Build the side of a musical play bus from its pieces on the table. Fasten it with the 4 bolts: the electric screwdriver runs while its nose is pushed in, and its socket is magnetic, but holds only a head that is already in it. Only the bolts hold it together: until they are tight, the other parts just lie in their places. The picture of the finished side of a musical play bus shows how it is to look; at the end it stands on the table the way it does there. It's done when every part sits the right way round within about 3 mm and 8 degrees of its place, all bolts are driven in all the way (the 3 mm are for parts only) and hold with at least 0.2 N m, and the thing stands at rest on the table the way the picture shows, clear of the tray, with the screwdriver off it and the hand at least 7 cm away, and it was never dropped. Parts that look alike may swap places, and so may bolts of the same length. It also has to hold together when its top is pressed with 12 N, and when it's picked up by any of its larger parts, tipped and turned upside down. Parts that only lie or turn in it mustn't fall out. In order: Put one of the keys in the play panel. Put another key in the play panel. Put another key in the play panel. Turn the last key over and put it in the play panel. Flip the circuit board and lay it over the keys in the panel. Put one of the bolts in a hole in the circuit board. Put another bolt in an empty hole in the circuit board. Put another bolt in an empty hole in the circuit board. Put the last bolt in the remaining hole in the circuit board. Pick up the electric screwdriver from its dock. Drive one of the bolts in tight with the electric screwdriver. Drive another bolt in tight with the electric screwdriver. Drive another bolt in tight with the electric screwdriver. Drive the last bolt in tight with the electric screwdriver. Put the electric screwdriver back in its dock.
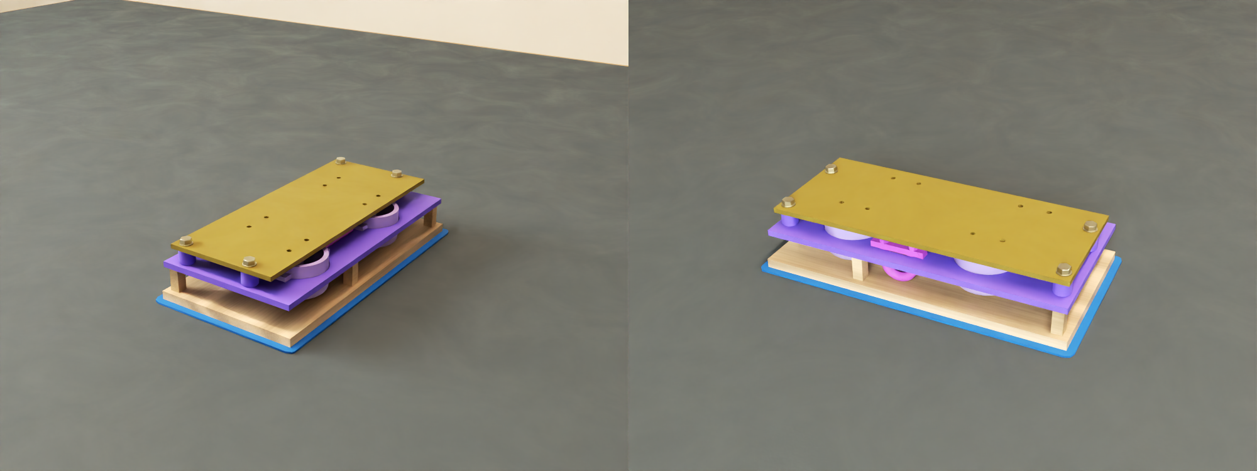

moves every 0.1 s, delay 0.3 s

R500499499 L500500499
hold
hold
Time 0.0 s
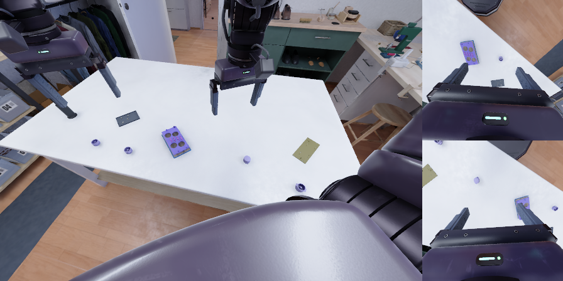C554 R516570327500600500406500466110e584500296 L426557319500600500406500466110e414491244

L500499498
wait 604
R500498498 L500498499
R500492498e498492501 L500492499e501493502
R500484499e498483502 L500484498e500484502
R500477499e498477502 L500477498e500478503
R500473498e498474502 L500473498e500474503
R500471498e498470502 L500471499e500471503
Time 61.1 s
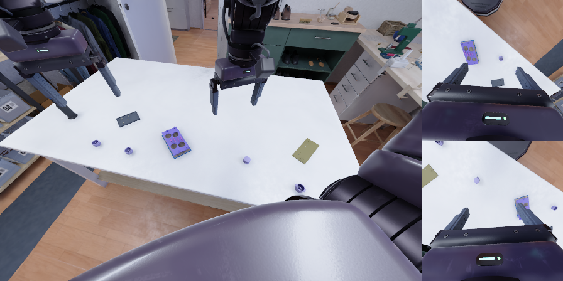C554 R516570327500600500406500466110e584501295 L426557319500600500406500466110e414492244

R500471499e499469503 L500471499e499469503
R500473499e500470505 L500473499e498469504
R500477499e500472506 L500477499e496472504
R500484499e501478506 L500484499e494477505
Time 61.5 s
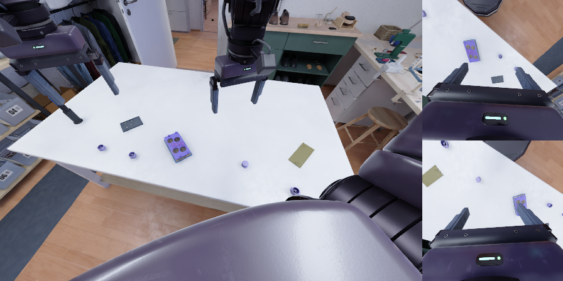C554 R516568327500600500406500466110e584500295 L426555319500600500406500466110e415492244

R500493499e501487506 L500493499e495486505
L500498499
hold
hold
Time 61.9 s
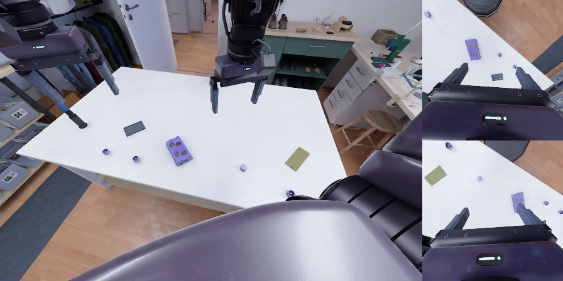C554 R516569328500600500406500466110e584500295 L426556319500600500406500466110e415492244

hold
R500498498
hold
hold
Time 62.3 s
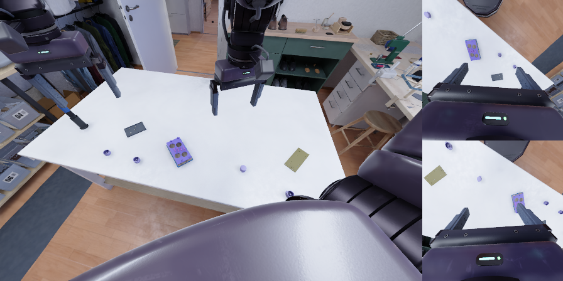C554 R516570327500600500406500466110e584500296 L426557319500600500406500467110e414491244

hold
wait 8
B501499494
B503498481
B504497467
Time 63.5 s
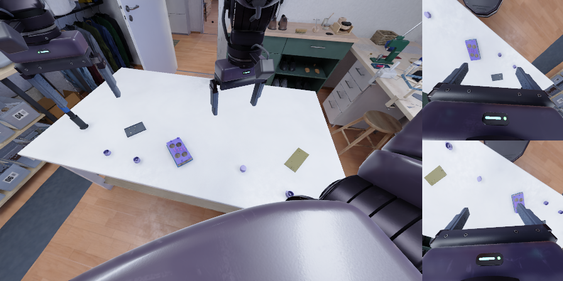C554 R516570327500600500406500466110e584500296 L426557319500600500406500466110e414491244

B506495455
B508494445
B509493436
B509492431
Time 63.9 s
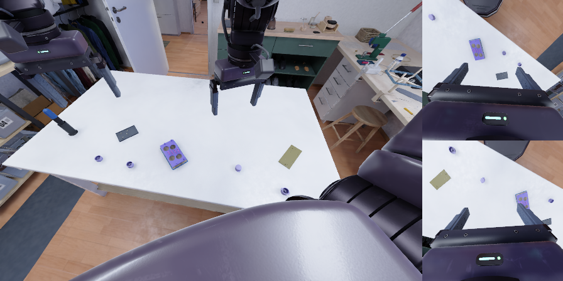C554 R517570328500600500406500466110e583500297 L426557320500600500406500466110e414491243

B509492428
B509492429
B509492433
B509493438
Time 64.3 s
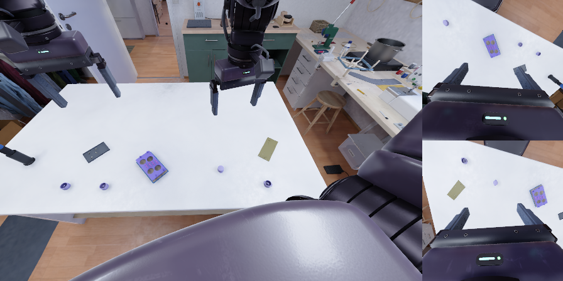C554 R516570327500600500406500466110e582500297 L426558319500600500406500466110e413491241

B507494447
B505496458
B504497471
B503498484
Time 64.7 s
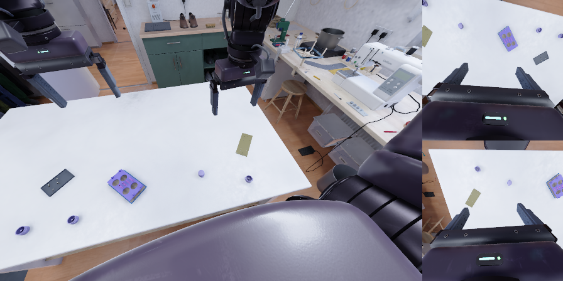C554 R516570327500600500406499466110e582500297 L426557319500600500406500467110e413491241

hold
hold
hold
hold
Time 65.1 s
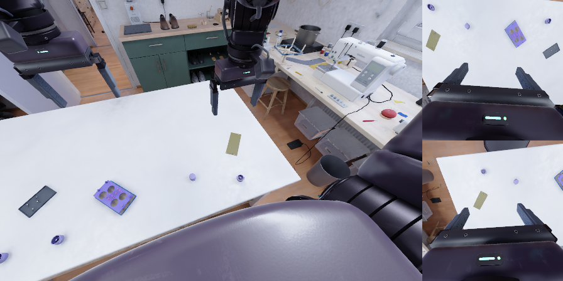C554 R516570327500600500406499466110e584500296 L426557319500600500406500466110e414491244

hold
hold
hold
hold
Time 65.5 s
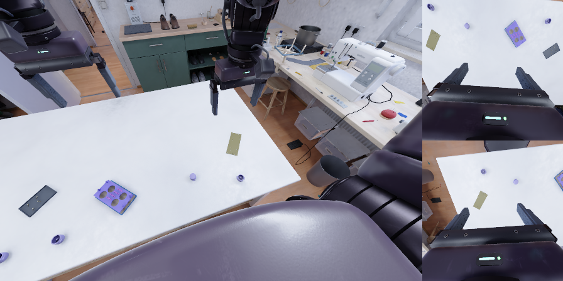C554 R516570327500600500406500466110e585500296 L426557319500600500406500466110e414491244

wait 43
L500500499500500500460
L497502498500501500460
L491505496500503500460e500498496
L481512492500507500500
L471518488501511500460
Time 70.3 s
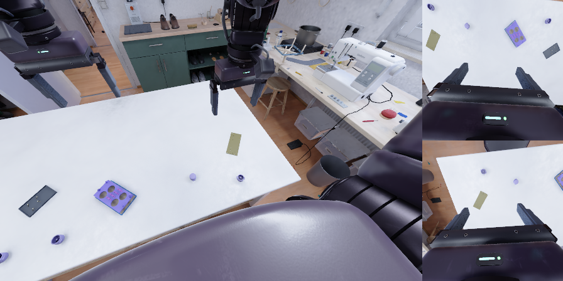C554 R516570327500600500406500466110e584500296 L426557319500600500406500466110e414491244

L464524487500513500460e479508488
L462526487500514500469
L462526486500514500500
L461525484500515500500
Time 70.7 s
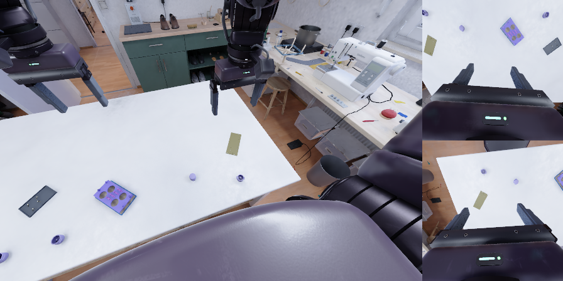C554 R516570327500600500406500466110e584500296 L416564316500600500402500479070e407493239

L461526482500515500500e477516489
L462528481501515500500
L461529481500515501500
L460528481500514501500
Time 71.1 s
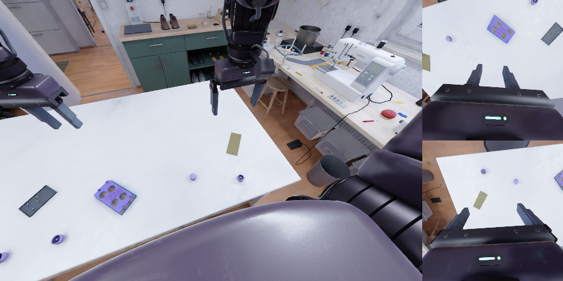C554 R516570327500600500406500466110e585500296 L401575311500600499400500499046e400496234

L460528481500514500500
L463528481500515500500
L465527480500515501500
L466526479500515501500
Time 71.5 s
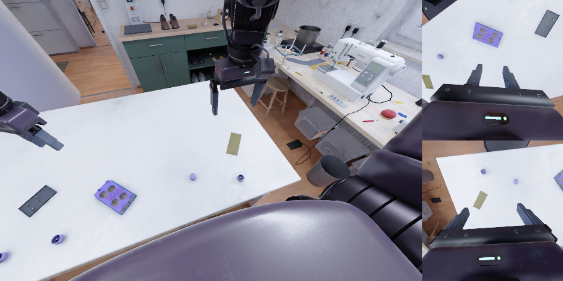C554 R516570327500600500406500466110e585500296 L384588303500600500402500522046e388507228

L468526477500515501500
L469527475500515501500
L470527474500515500500
L470527474500515500500
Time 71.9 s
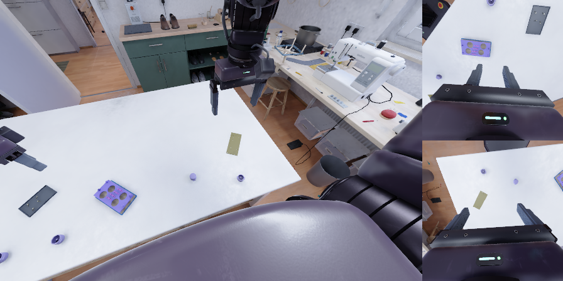C554 R516570327500600500406500466110e585500296 L367600294501600500410501544046e380519221

L471526474500515501500
L473527473500515501500
L474527473501515500500e495526486
L474527472501515500500e496527487
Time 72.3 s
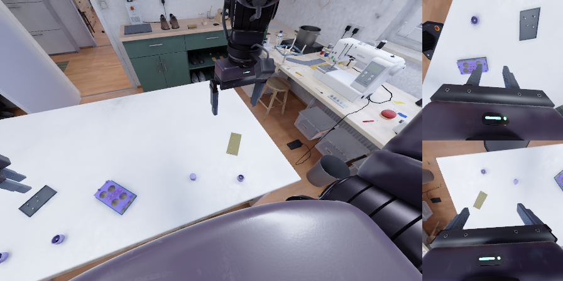C554 R517570327500600500406500466110e585500296 L353613283501600500423501563046e375531214

L473526470500515501500e498523489
L473524470500515501500
L474524469500515501500e500516492
Re498498502 L475525467500515501500
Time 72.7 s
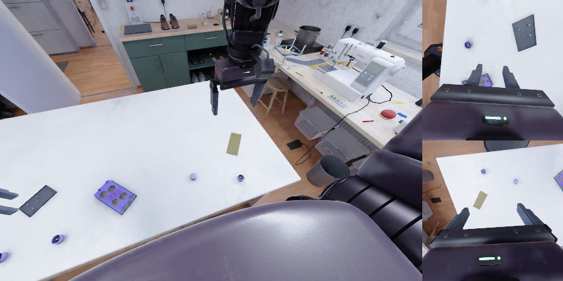C554 R517570328500600500406500466110e585500296 L340626271501600501439500579046e373542206

L475526465500515500500e500511495
Re498498503 L474525465500515500500
L475526464500514501500e499509501
Re498497502 L475524467501514501500
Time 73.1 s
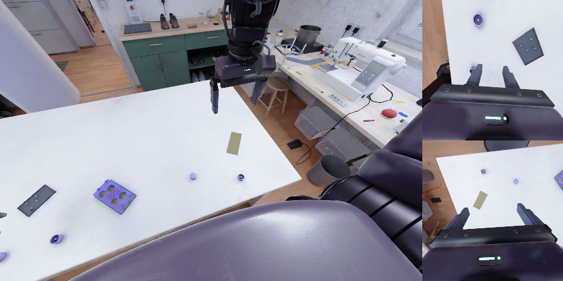C554 R517569328500600500406500466110e585500296 L328637257501600500459500591046e373548202

L480524470500512501500e499511508
Re498497502 L486516481500509501500
L494513487500505500500e499509506
Re498498503 L499506497
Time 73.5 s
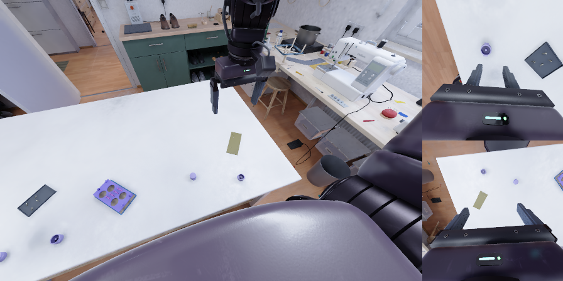C554 R517569328500600500406500466110e585500296 L317649241501600500481500598046e373551202

L502504498e500505502
Re498496503
Le500504501
Re498497502
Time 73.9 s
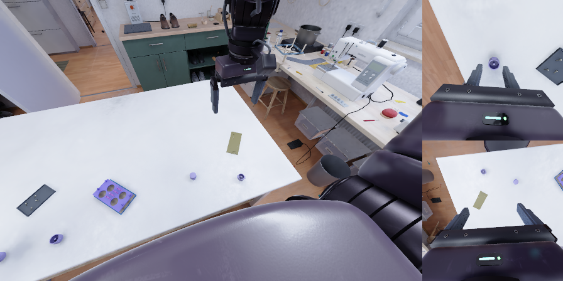C554 R517569328500600499406500466110e585500296 L313655235501600500490500599046e373553204

Le500503501
Re498497502
Le500503501
Re499497503
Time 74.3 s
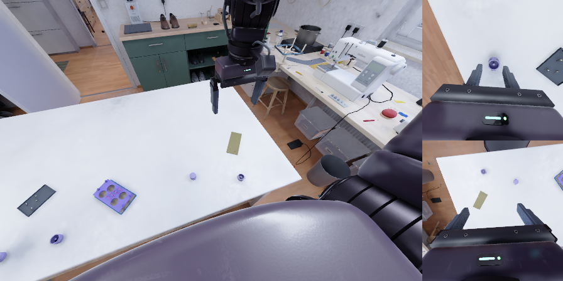C554 R517569328500600500406500466110e585500296 L313656235501600500489500599046e373553204

Le500504501
Re498497503
Le500504501
Re499496502
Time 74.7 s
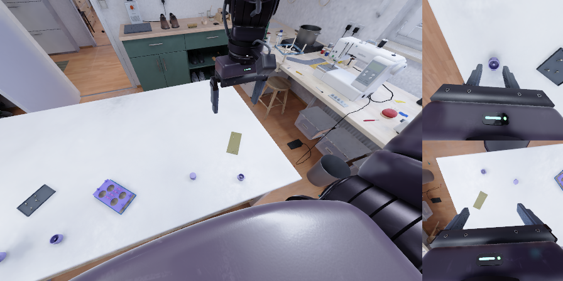C554 R517569328500600500406500466110e585500296 L312656236501600500489500599046e373554204

Le500504501
Re498497503
Le500504501
Re499497502
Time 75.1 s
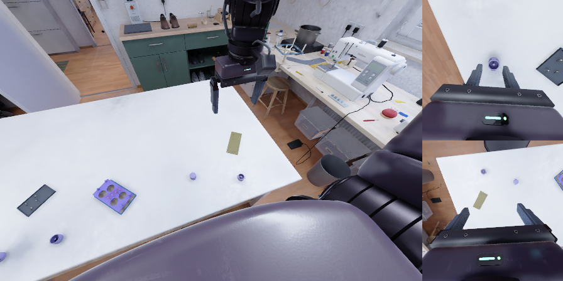C554 R517569328500600500406500466110e585500296 L313656235501600500489500599046e373553205

Le500503501
Re498496503
Le500504501
Re499497503
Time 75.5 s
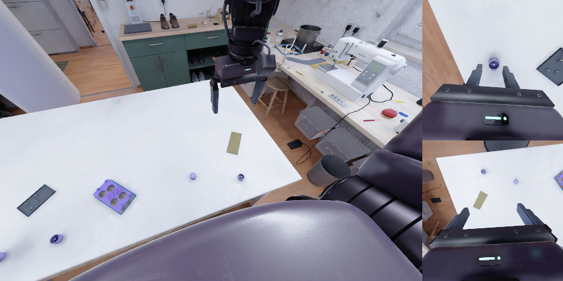C554 R517569328500600500406500466110e585500296 L313656235501600500489500599046e373553204

Le500504501
Re498496502
Le500504501
Re499497503
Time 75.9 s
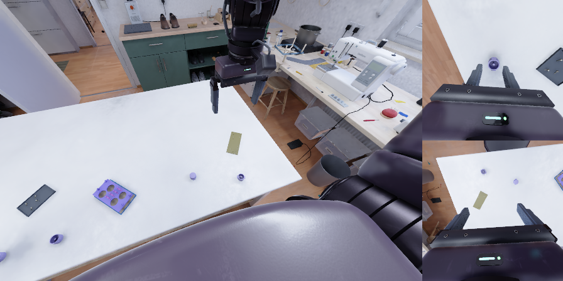C554 R517569328500600500406500466110e585500296 L313656235501600500489500599046e373553205

Le500504501
Re498497502
Le500504501
hold
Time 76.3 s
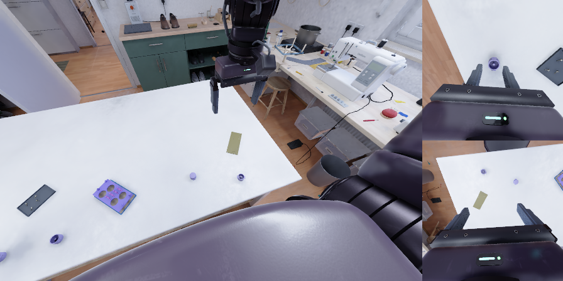C554 R517569328500600500406500466110e585500296 L313656235501600500489500599046e373553205

hold
hold
hold
hold
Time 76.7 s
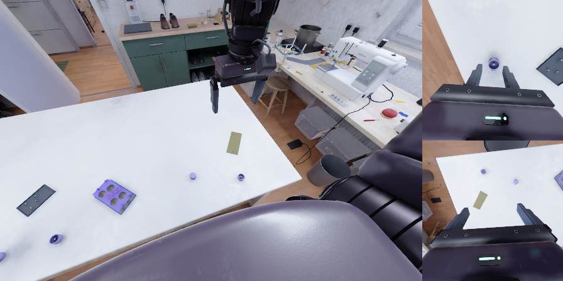C554 R517568328500600499406500466110e585499296 L313655235501600500489500599046e373553204

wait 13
L502500499500503501500
L501502498500506501500
L501505499500510500500
L502508502500513500500
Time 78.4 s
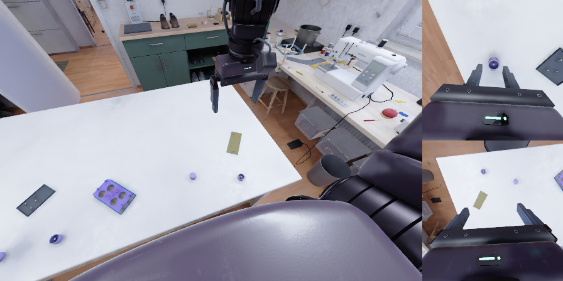C554 R517568328500600500406500466110e585499296 L313655235501600500489500599046e373553204

L502509502500513501500e499506506
L501509501501511500500
L501508499500507500500
L502505501
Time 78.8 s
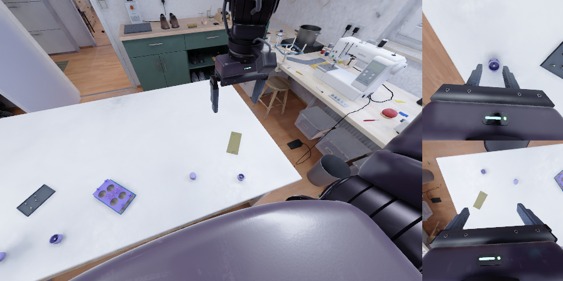C554 R517568328500600500406500466110e585499296 L313658236500600500504500600046e373553205

L503502500500501500500
L502500499
hold
hold
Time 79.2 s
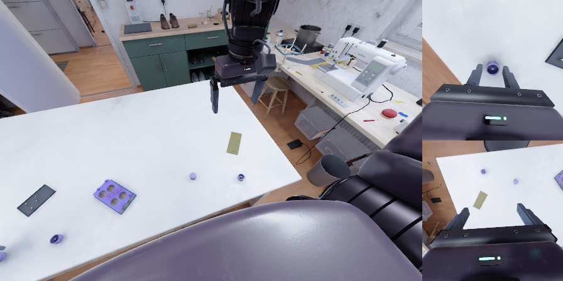C554 R517568328500600500406500466110e585499296 L313662236500600500515500599046e373556207

L501499500500500501495
hold
hold
hold
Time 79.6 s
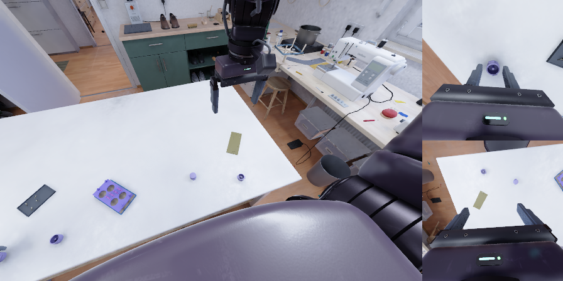C554 R517568328500600500406500466110e585499296 L313662236500600500516500599046e373556207

L502498499501500500495
L502498499500500500495
L501499499500500500495
L501499500500500500495
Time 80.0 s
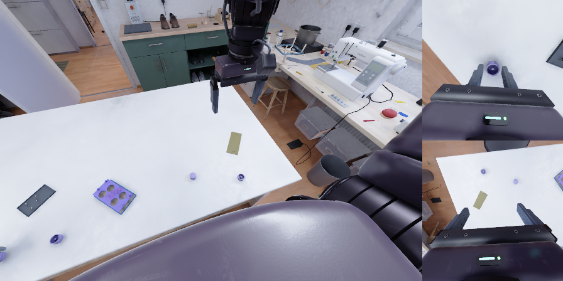C554 R517568328500600500406500466110e585499296 L313663236499600500516500599041e373556206

L501499500500500500495
L501499499500500500495
hold
L502499499500500500495
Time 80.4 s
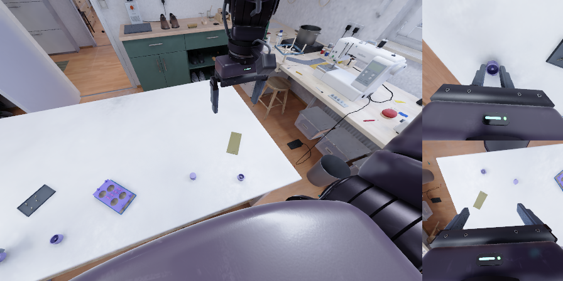C554 R517568328500600500406500466110e585499296 L313662236500600500516500599031e373556206

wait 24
R502501499500499500460e497498498 L501497499
R503508498500497500460e499499496 L501491500
R505517496500494500460 L502483502500498500500
R508530494500489500500 L505472507501493500500
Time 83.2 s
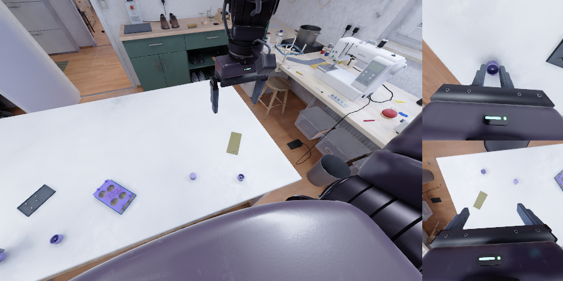C554 R517568328500600500406500466110e585499296 L313663236500600500516500599030e373556206

R511542493500484501460e512515510 L509466516501487500500
R513548492500482501460 L515474527501479499500
R514549490500482501470 L520485537502473498500
R513548489500482500500e509517509 L522494539502470498500
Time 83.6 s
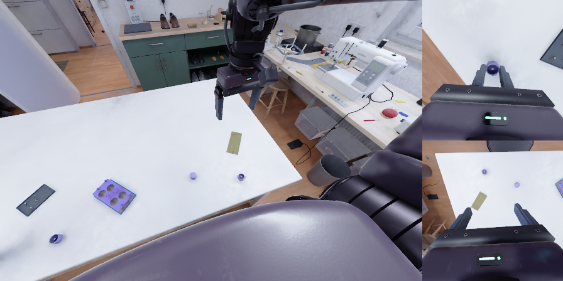C554 R518576326501600499410500457091e587501296 L313655238500600501511499599030e373554203

R511547489501481500500 L523498537502469498500
R510547491501481500500e507528516 L525500535502469498500
R511548492500481500500e507535519 L527500533502470498500
R513549493500481501500e507535517 L529500532502470497500
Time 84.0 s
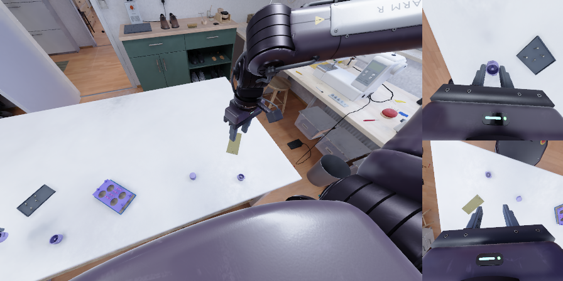C554 R523598322500600499425499433046e592509300 L320648253501600504473497596030e372553204

R512548492500481501500e507535515 L529500531502469497500
R513547490500482500500e507539512 L529500528502469497500
R513547490501482500500e508541508 L530500525502469496500
R513547491501482500500e509541504 L531498524502469496500
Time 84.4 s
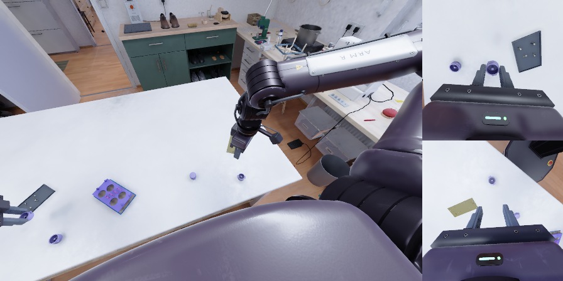C554 R528620319500600499449499414046e596523307 L332648268502600507432496573030e372553207

R512545492500483500500e508538501 L533497523502470496500
R509537494500487501500e506530499 L536498521502470495500
R507527496501491501500e504521499 L538498520501469495500
R504516497 L539499519501469495500
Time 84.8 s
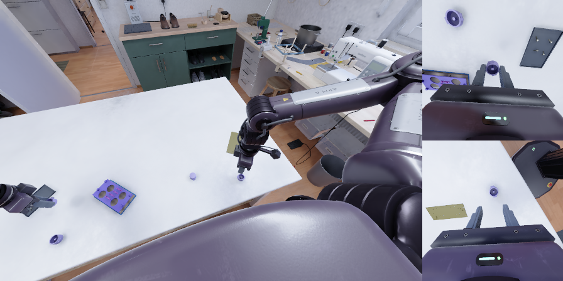C554 R533642315500600499475500403046e600541311 L344648280503599511406499533030e372553209

R502507498500499500500e500508500 L540499517502470495500
L540498514502470494500
L541497510501470494500
L541500509501471494500
